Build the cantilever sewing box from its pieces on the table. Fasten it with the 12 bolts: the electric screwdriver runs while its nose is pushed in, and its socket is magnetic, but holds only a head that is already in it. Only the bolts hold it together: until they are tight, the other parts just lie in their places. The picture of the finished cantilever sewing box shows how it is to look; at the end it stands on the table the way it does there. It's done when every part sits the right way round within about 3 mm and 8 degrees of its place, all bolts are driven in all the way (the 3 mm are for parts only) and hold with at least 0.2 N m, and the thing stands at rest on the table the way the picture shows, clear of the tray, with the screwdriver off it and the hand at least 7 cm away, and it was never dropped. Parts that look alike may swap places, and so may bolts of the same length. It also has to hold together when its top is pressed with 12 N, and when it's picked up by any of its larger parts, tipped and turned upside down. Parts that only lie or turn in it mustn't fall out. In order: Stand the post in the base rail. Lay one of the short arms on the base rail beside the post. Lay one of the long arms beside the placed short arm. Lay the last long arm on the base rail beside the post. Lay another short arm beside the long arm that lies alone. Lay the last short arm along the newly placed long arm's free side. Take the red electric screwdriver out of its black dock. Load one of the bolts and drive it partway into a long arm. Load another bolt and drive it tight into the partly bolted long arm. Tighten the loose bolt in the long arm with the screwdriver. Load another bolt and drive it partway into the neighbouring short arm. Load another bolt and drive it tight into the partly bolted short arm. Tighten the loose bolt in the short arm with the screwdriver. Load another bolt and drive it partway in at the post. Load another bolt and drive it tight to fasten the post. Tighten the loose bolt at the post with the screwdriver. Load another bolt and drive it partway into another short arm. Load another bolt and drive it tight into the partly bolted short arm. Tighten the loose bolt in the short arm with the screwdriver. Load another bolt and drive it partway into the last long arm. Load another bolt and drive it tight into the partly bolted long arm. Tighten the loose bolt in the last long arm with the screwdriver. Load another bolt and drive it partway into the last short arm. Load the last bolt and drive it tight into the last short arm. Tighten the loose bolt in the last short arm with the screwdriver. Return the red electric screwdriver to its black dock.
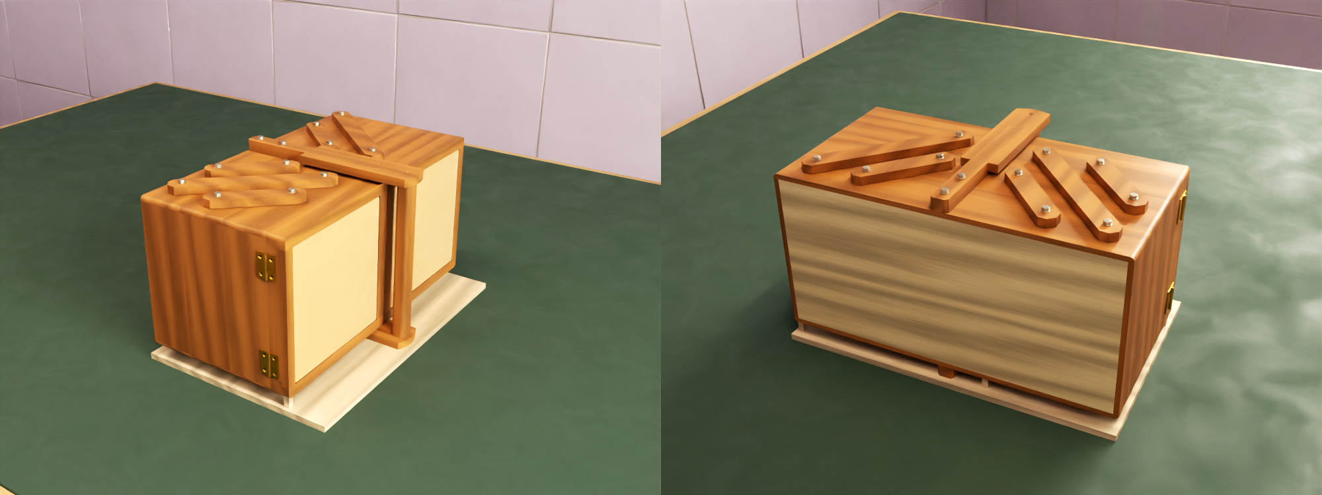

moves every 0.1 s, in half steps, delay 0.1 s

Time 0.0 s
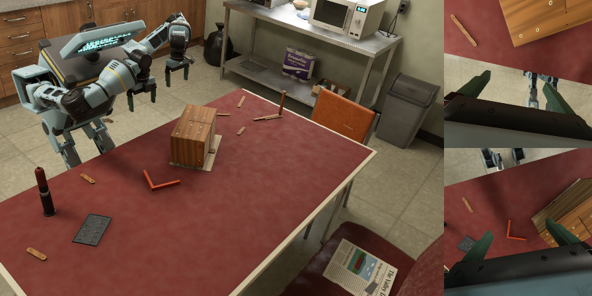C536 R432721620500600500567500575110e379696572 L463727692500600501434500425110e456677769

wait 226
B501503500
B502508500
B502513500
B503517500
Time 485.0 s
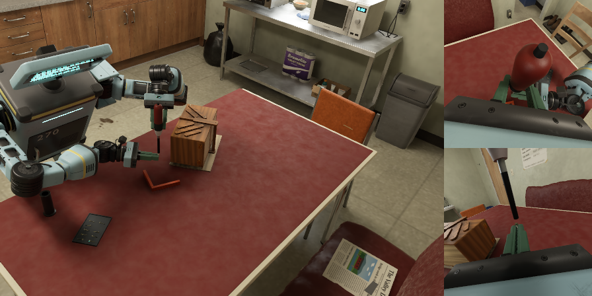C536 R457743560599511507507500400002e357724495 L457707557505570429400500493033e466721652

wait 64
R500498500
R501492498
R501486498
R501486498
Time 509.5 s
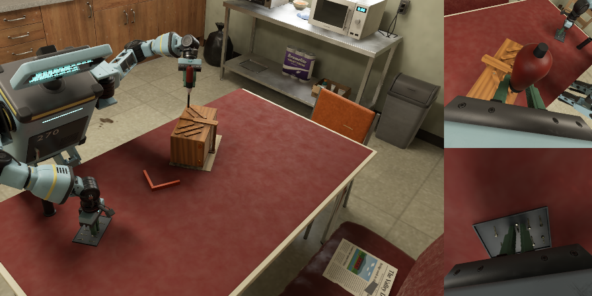C536 R403794502500600499481499402011e339701481 L480717666504570429400499493033e407703725

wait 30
R500500500500500500489
L500502500
L502506501
L500506500
L500504500
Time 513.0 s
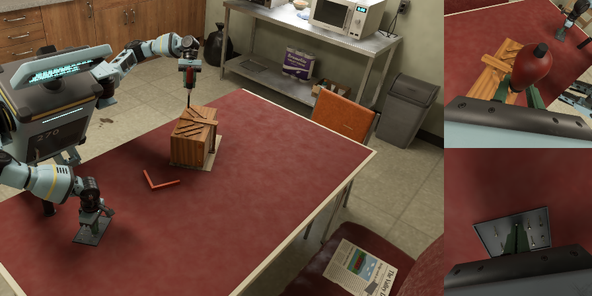C536 R403794502500600499481499402002e339701481 L480718666504570429400499493033e407703725

L500504500
R500498500 L500504500
R500486500 L501502503
R502470501501500496500 L503502503
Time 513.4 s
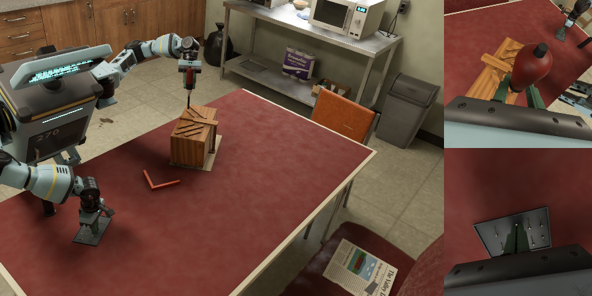C536 R403794502500600499481499402002e339701481 L480719666504570429400499493033e407703725

R516452515501498481500 L502502501
R534440534501494464500e471462493 L499504497
R553440552502492456500 Le496498500
R566448563501492451500 L496502499
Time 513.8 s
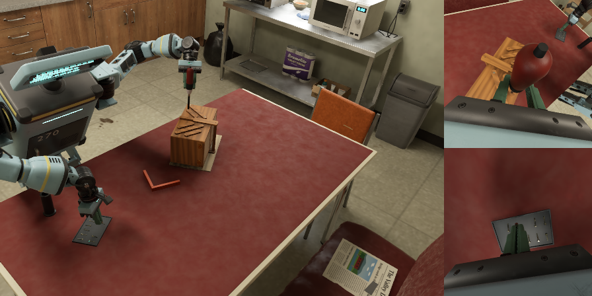C536 R408783507519598500484503401002e335695480 L480719666504570429400499493033e407704725

R573456568502492449500
R571464574501492451500 L497504501
R570464580499492452500 L499502502
R573462585499492452500 L501502503
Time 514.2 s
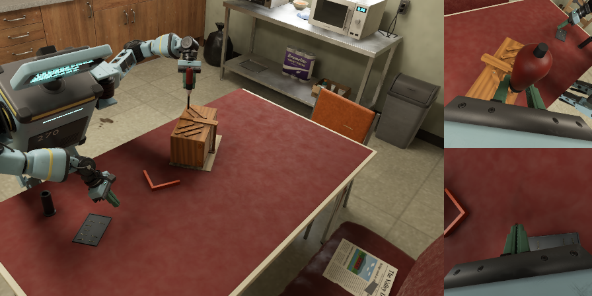C536 R424773523553585503492508401002e336693481 L479719666505570429400500493033e406703725

R573462583499492452500 L503502503
R574460577497494452500
R572458574498496450500 L500504500
R571454572498496450500 L498504499
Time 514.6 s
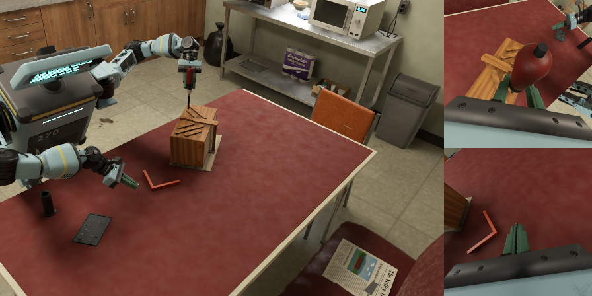C536 R439764541579561505501508400002e345703484 L480719667505570429400499493033e406703725

R567452566496496449500 L498506499
R562448562494498448500 L498510499
R552440556496500449500 L500510500
R539436545495500456500 L502508501
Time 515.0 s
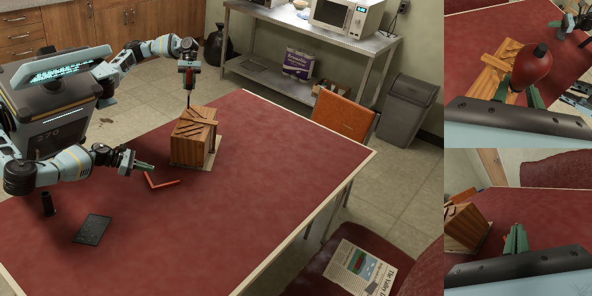C536 R453753555596528507506504400002e354719491 L480720667505570429400500493033e406703725

R523448524496500471500
R509466504499500487500
R501484496
R501496498499500497500
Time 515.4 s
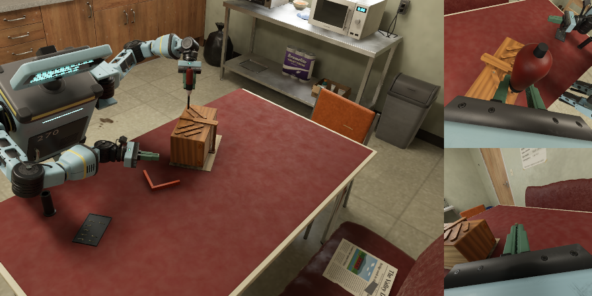C536 R457743560599510507507501400002e357725495 L480720667505570429400500493033e406703725

hold
hold
hold
L501506498
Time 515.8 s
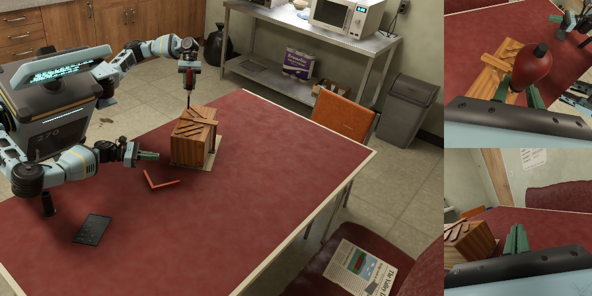C536 R457743560599509507507500400002e357725495 L480720667505570429400500493033e406703725

hold
L502506501
hold
hold
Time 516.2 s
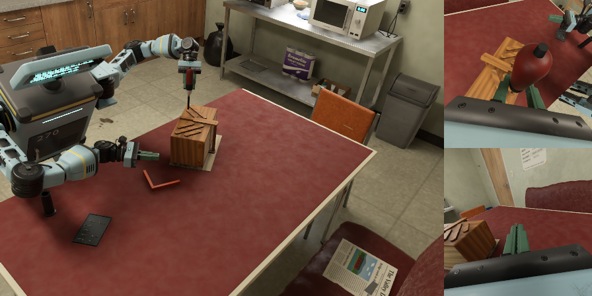C536 R457743560599509507507500400002e357725495 L480720667505570429400499493033e406703725

L500502500
L503498499
hold
hold
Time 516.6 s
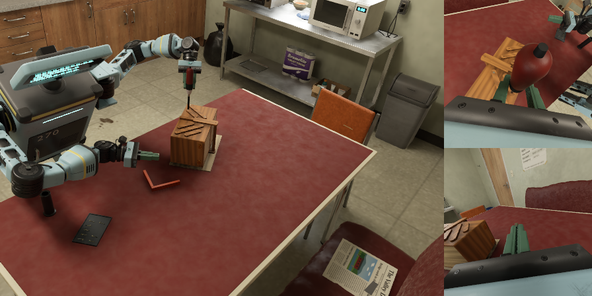C536 R457743560599509507507500400002e357725495 L480719667504570429400499493033e406703725

L500502500501500498500
hold
hold
hold
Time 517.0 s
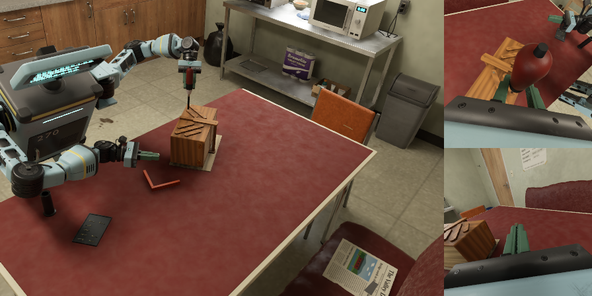C536 R457743560599509507507500400002e357725495 L480719667504570429400499493033e406703725

hold
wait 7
L500498500
L500488500
L500478500
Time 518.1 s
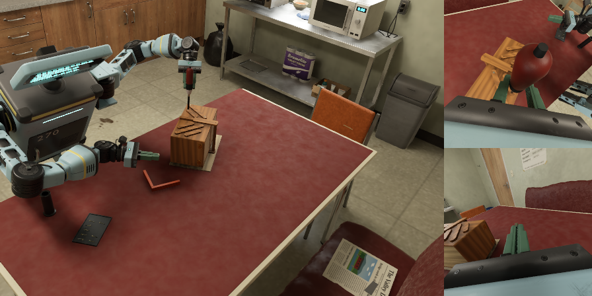C536 R457743560599510507507500400002e357725495 L480719667505570429400500493033e406703725

L500468500
L496460488
L494450472
L489446449
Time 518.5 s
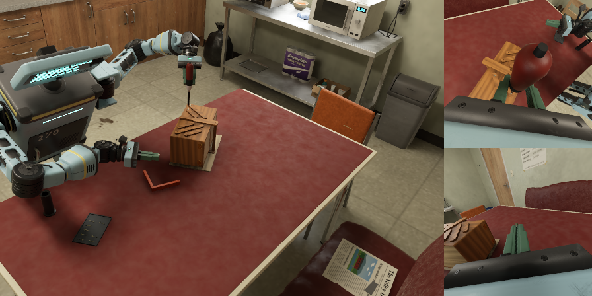C536 R457743560599510507507500400002e357725495 L479712665505571429400500493033e408702724

L486448424
L483458408
L483470404
L481478403
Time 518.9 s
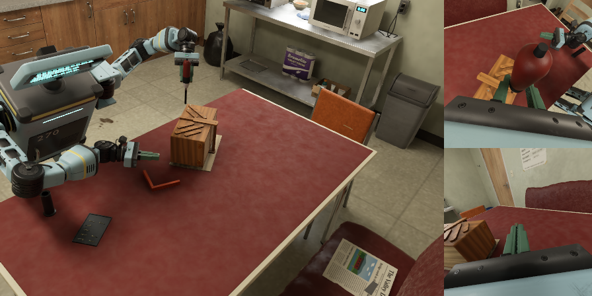C536 R457743560599510507507500400002e357725495 L476702648505571430400500493033e414699722

L478478404
L477478404
L478482404
L480486405
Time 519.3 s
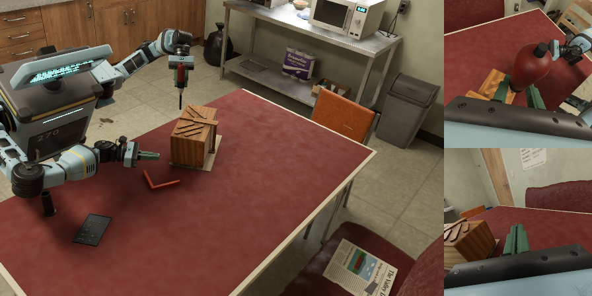C536 R457743560599510507507500400002e357725495 L472698626505571430400500493033e425699717

L481490403
L480494400e607560410
L480494400e607564386
L481492399
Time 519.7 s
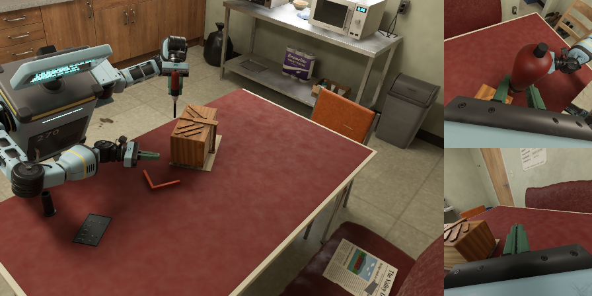C536 R457743560599510507507500400002e357725495 L468697608505571430400500493033e445707702

L478492395e571526379
L477498397
L477502397
L478510400
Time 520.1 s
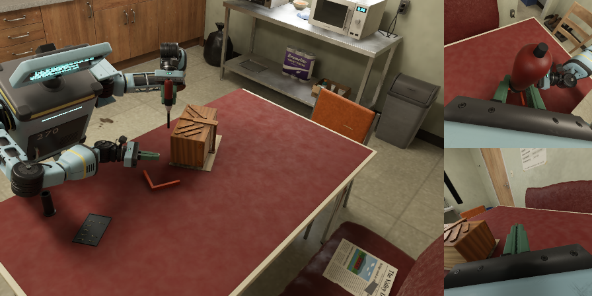C536 R457743560599509507507500400002e357724495 L463696582505571429400500493033e461714675

L477514404
L477524412
L481534426
L489540451e504516474
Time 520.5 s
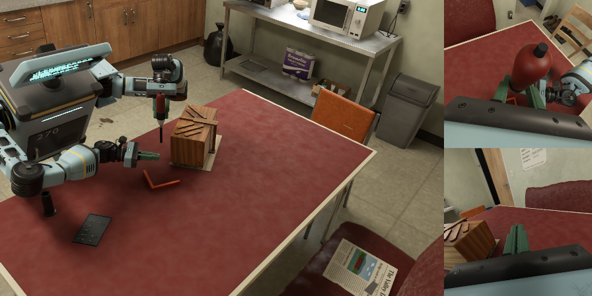C536 R457743560599510507507500400002e357725495 L458700561505571429400500493033e466716655

L495538479
L499524497
R499494502500500500500 L499508502
hold
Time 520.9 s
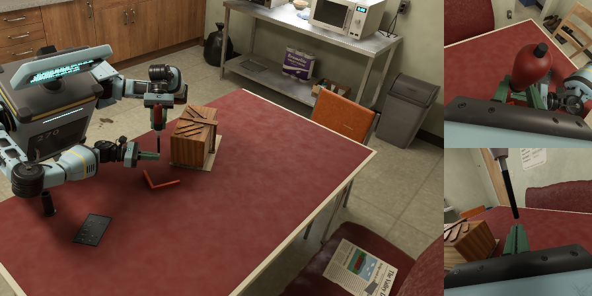C536 R457743560599510507507500400002e357725495 L457707557505570429400500493033e467719652

R500500500
hold
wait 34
R500498500
R501492498
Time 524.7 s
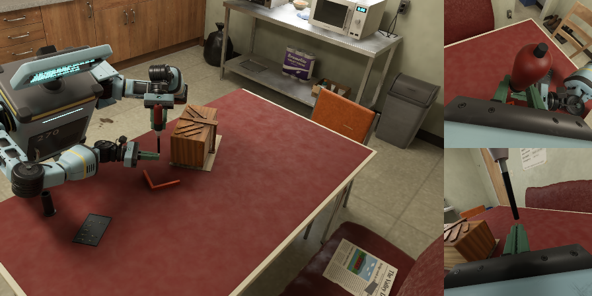C536 R457743560599510507507500400002e357725495 L457707557505570429400500493033e467719652

R501486496
R501486498
R500490500
R500490500
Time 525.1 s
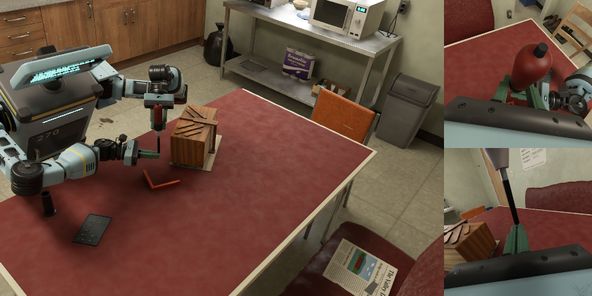C536 R458740559599510507507500400002e357723495 L457707557505570429400500493033e467719652

R502486501
R503486499
R503486499
R501488498 L500506500
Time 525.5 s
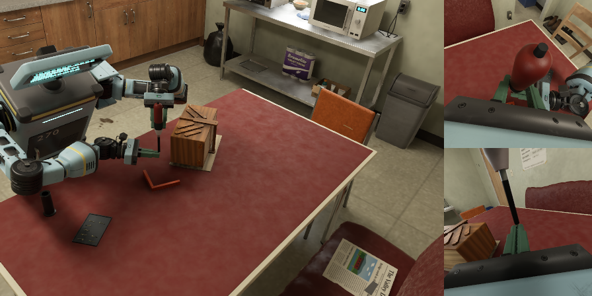C536 R458739559599511507507500400002e357722495 L457706557506570429400501493033e467719652

R497492501
R497494501
R498494499
hold
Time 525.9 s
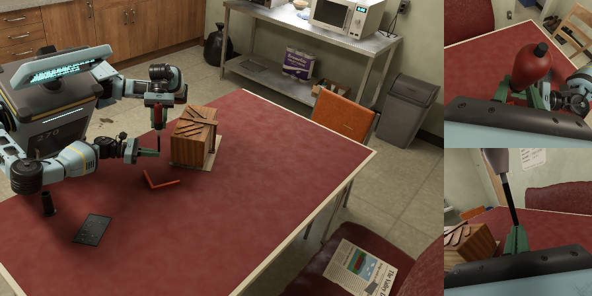C536 R458738559599511506506500400002e357721494 L457706557505570429400500493033e467719653

hold
R499500502
R499504502
R499506502
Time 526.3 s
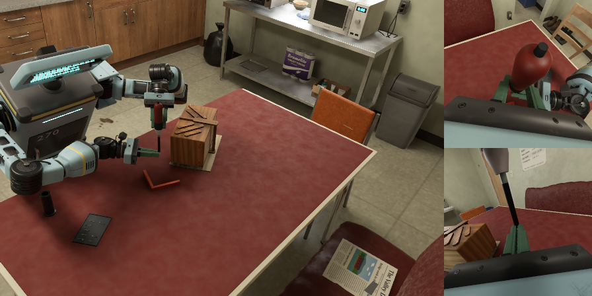C536 R458738559599510506506500400002e357721494 L457706557505570429400500493033e467719653

R500506500
hold
hold
hold
